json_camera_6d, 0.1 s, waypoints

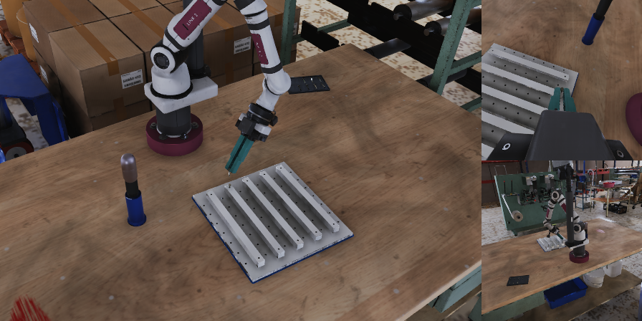R -23 17 1325, -47 87 18, -71 -49 51, 6. Camera 968, 3 -76 -65
{"arm": {"position": [-0.023, 0.017, 1.325], "rotation": [-0.526, -0.107, -0.844, -0.712, -0.488, 0.505], "gripper": 0.006}}

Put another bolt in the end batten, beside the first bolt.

{"arm": {"position": [-0.064, 0.049, 1.312], "rotation": [-0.542, -0.201, -0.816, -0.645, -0.522, 0.558], "gripper": 0.000}}
